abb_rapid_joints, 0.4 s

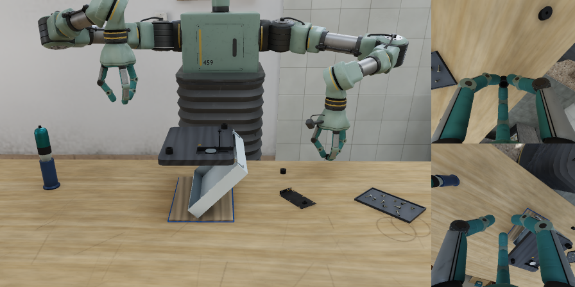R joints 97 54 -78 116 -126 131 106, 424 -268 261, -1 0 -100, 0 100 0, 34, tips 0 -25 146, 22 13 147, -22 13 147. L joints 78 69 -92 122 -131 97 -95, 384 340 68, 0 -1 -100, -50 -86 1, 13, tips 0 16 145, 12 -7 144, -12 -7 144. Torso joints 327. Base. Camera 1417 38 515, -93 -4 -37, -4 100 -1
T_ROB_R: MoveAbsJ [96.9,54.4,-78.0,116.0,-125.9,130.9,105.6], vmax, fine, tool0;
T_ROB_R: g_MoveTo 34.3;
T_ROB_R: Set_thumb [0.0,-25.2,146.4];
T_ROB_R: Set_index [21.7,12.5,146.8];
T_ROB_R: Set_middle [-21.7,12.6,146.7];
T_ROB_L: MoveAbsJ [77.6,68.7,-92.2,122.3,-130.7,96.8,-94.8], vmax, fine, tool0;
T_ROB_L: g_MoveTo 13.3;
T_ROB_L: Set_thumb [0.0,15.8,144.6];
T_ROB_L: Set_index [12.2,-6.8,143.6];
T_ROB_L: Set_middle [-12.4,-7.1,143.8];
Set_torso [327.0];
Set_base [0.0,0.0,0.0];

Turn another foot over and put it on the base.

T_ROB_R: Set_index [21.8,12.2,146.7];
T_ROB_R: Set_middle [-21.7,12.7,146.8];
T_ROB_L: MoveAbsJ [84.4,56.6,-88.9,125.7,-129.2,107.8,-85.3], vmax, fine, tool0;
T_ROB_L: g_MoveTo 0.0;
T_ROB_L: Set_thumb [0.0,9.3,141.4];
T_ROB_L: Set_index [4.4,-2.2,139.6];
T_ROB_L: Set_middle [-4.2,-1.6,138.9];
